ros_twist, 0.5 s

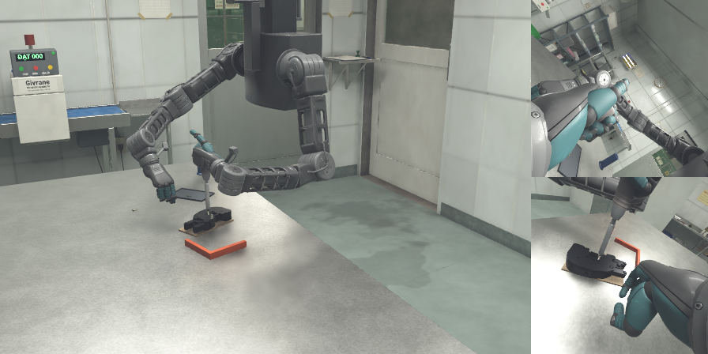R 516 152 64, -12 0 -99, -6 100 0, 4, tips 18 33 106, 18 61 108, 6 43 74, -10 40 66. L 387 207 264, -59 -78 22, -81 59 -9, 0, tips 67 -94 79, 21 -34 70, 5 -30 60, -11 -29 56. Base. Camera 1125 1814 700, -48 -82 -30, -86 51 -1

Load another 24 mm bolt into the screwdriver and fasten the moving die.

right_twist: {linear: {x: 0.000, y: 0.000, z: 0.000}, angular: {x: 0.00, y: 0.00, z: 0.00}}
right_gripper: {position: 0.004}
right_thumb: {thumb_x: 0.000, thumb_y: 0.000, thumb_z: 0.000}
right_index: {index_x: 0.000, index_y: 0.000, index_z: 0.000}
right_middle: {middle_x: 0.000, middle_y: 0.000, middle_z: 0.000}
right_ring: {ring_x: 0.000, ring_y: 0.000, ring_z: 0.000}
left_twist: {linear: {x: 0.000, y: 0.000, z: -0.012}, angular: {x: 0.00, y: 0.00, z: 0.00}}
left_gripper: {position: 0.000}
left_thumb: {thumb_x: 0.000, thumb_y: 0.000, thumb_z: 0.000}
left_index: {index_x: 0.000, index_y: 0.000, index_z: 0.000}
left_middle: {middle_x: 0.000, middle_y: 0.000, middle_z: 0.000}
left_ring: {ring_x: 0.000, ring_y: 0.000, ring_z: 0.000}
cmd_vel: {linear: {x: 0.000, y: 0.000}, angular: {z: 0.000}}
